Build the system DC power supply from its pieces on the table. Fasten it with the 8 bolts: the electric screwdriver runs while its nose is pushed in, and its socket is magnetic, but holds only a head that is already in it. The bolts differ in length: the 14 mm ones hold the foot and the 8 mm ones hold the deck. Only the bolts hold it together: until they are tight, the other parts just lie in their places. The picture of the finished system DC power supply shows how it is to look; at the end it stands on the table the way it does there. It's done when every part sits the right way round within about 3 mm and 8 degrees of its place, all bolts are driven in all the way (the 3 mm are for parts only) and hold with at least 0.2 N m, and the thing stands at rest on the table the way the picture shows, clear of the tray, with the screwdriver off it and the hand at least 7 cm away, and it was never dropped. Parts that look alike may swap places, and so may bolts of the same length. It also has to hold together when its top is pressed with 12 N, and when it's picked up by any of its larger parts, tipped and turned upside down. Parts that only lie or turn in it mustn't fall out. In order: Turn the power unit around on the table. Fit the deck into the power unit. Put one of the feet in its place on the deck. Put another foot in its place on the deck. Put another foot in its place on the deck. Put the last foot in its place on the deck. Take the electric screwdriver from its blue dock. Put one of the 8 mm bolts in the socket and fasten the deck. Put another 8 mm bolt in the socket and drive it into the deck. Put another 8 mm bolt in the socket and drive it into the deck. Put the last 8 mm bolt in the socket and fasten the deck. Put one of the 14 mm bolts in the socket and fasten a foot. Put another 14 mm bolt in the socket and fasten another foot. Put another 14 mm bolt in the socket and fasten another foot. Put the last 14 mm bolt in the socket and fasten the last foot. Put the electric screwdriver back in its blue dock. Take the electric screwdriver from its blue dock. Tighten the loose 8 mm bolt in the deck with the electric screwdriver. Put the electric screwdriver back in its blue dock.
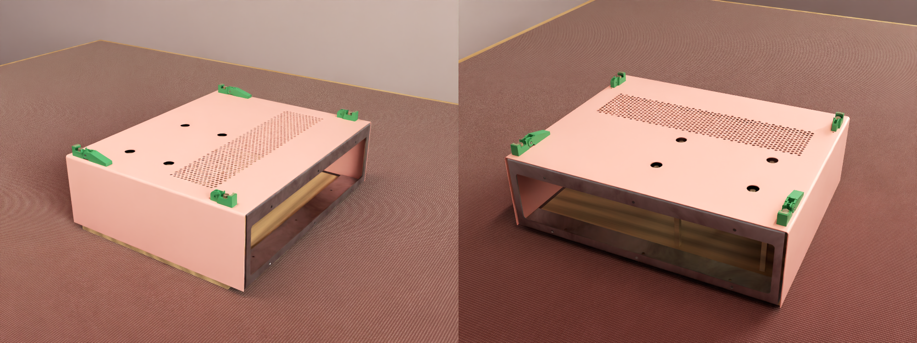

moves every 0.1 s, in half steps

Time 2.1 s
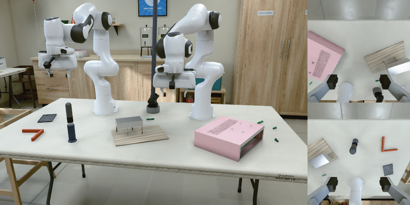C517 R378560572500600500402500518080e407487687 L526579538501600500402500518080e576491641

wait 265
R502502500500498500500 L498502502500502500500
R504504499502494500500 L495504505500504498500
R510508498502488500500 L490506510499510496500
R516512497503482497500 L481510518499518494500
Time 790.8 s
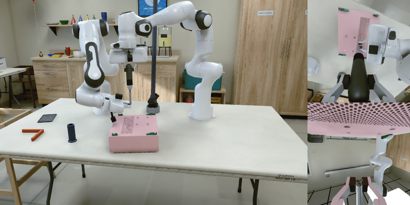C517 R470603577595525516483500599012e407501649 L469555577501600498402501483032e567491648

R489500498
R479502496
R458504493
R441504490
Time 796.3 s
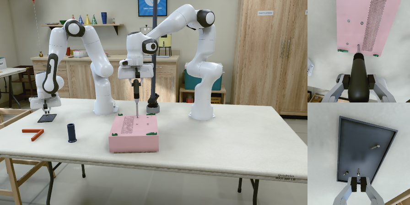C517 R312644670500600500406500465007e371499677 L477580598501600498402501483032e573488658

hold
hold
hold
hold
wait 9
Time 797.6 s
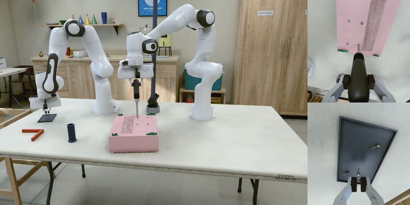C517 R312644670500600500406500465007e371499677 L477580598501600498402501483032e573488658

hold
hold
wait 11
L500502502
L500506502
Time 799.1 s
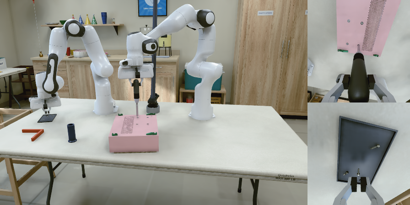C517 R312644670500600500406500465007e371499677 L477580598501600497402501483032e573488658

L500508502
L500508500
L500506500
L502504500
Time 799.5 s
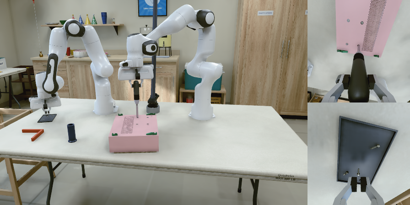C517 R312644670500600500406500465007e371499677 L477582599501600498402501483032e573488657

hold
hold
hold
hold
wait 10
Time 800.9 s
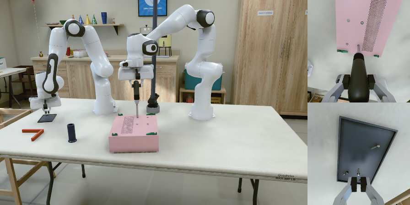C517 R312644670500600500406500465007e371499677 L477582599501600498402500483032e573488657

hold
hold
hold
hold
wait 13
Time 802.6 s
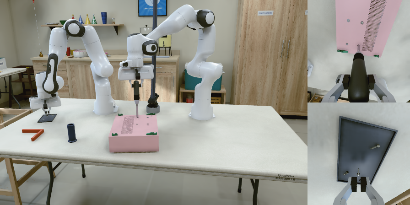C517 R312644670500600500406500465007e371499677 L477582599501600498402500483032e573488657

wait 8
L500502500
L500498500
L502496500
hold
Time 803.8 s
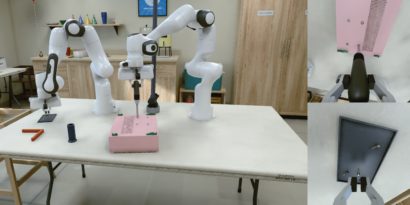C517 R312644670500600500406500465007e371499677 L477582599501600498402501483032e573488657

L500498500
L498500500
L498502500
L498502500
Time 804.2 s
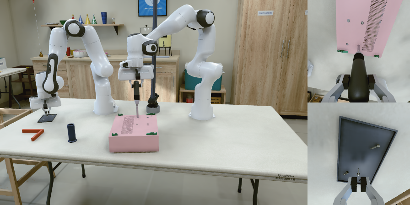C517 R312644670500600500406500465007e371499677 L477582599501600497402501483032e573488657

L500502500
hold
hold
hold
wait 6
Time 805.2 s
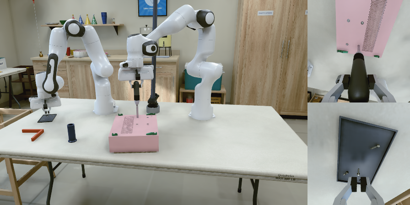C517 R312644670500600500406500465007e371499677 L477582599501600497402501483032e573488657

hold
hold
hold
hold
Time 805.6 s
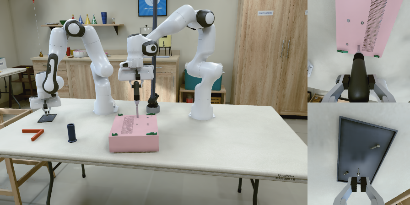C517 R312644670500600500406500465007e371499677 L477582599501600497402501483032e573488657

hold
hold
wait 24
L500502500
L500508500
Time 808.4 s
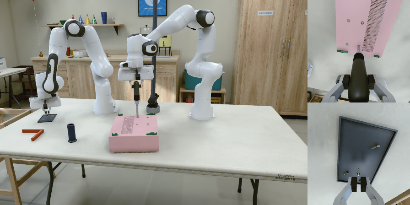C517 R312644670500600500406500465007e371499677 L477583599501600497402501483032e573488657

L500510500
L500512500
hold
L500506502
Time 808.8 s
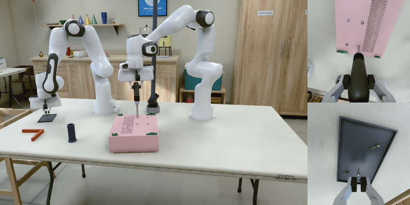C517 R312644670500600500406500465007e371499677 L477583598501600498402501483032e572489657

L500506502
hold
L500510500
hold
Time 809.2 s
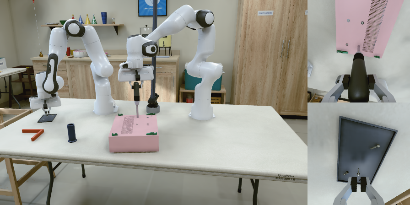C517 R312644670500600500406500465007e371499677 L477583599502600497402501483032e572489657

hold
hold
hold
hold
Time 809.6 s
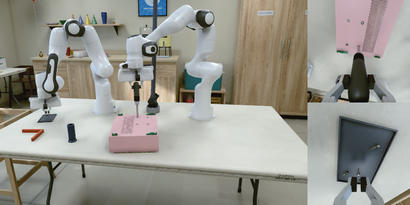C517 R312644670500600500406500465007e371499677 L477584599502600497402501483032e572489656

hold
hold
L500508500
hold
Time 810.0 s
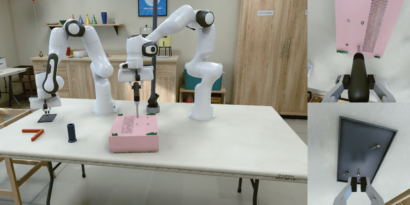C517 R312644670500600500406500465007e371499677 L477584599502600497402501483032e572489656

hold
L500508502
hold
hold
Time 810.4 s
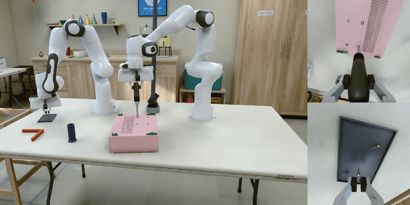C517 R312644670500600500406500465007e371499677 L477584599502600497402501483032e572489656

hold
L500508500
hold
hold
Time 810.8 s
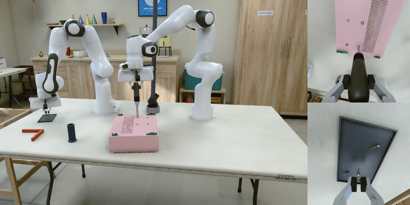C517 R312644670500600500406500465007e371499677 L477584599502600497402501483032e572489656

hold
hold
L500508502
hold
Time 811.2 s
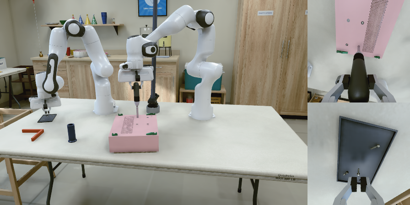C517 R312644670500600500406500465007e371499677 L477584599502600497402501483032e572489656

L500508500
L500508500
hold
hold
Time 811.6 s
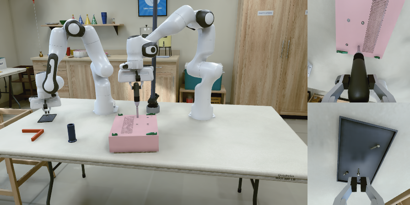C517 R312644670500600500406500465007e371499677 L477584598502600497402501482032e572489656

hold
L500508502
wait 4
L500510500
hold
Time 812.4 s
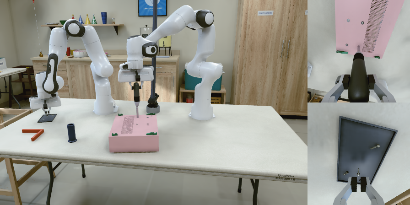C517 R312644670500600500406500465007e371499677 L477584599502600497402501483032e572489656

L500508500
hold
hold
hold
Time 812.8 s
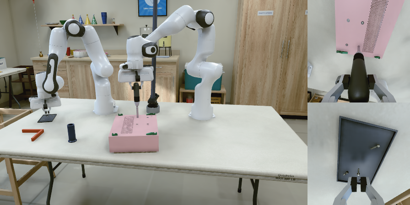C517 R312644670500600500406500465007e371499677 L477584598502600497402501483032e572489656

hold
hold
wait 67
L500506502
R500506500 L500500502
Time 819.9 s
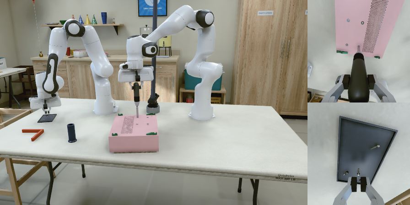C517 R312644670500600500406500465007e371499677 L477584599502600497402501483032e572489656

R502512502 L500494502
R502520502 L500486500
R500524502500498500500 L500478500
R498524500 L499462496
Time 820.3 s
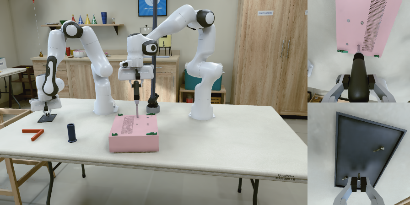C517 R312649670500600500406500465007e368501676 L477581599501600497401501483032e573488657

R500518500 L498454490
R498510500 L487442470
R498504500 L479434449
R500502498 L478432437
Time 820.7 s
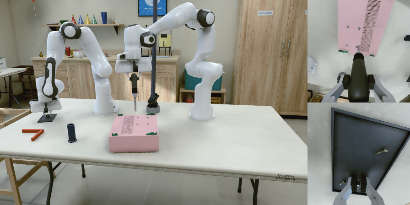C517 R312651670500600500407500465007e365503675 L474568591501600498401501483032e573489656

R500502500 L480432437
R500504500 L480436443
R500504500 L482446453
L485462468
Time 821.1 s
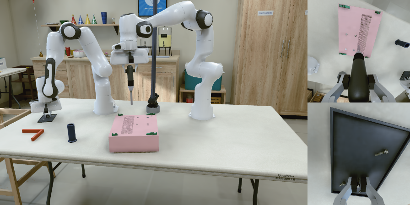C517 R312651670500600500407500464007e364503675 L470556580501600498402501483032e568490650

L490476480
hold
L499496496
hold
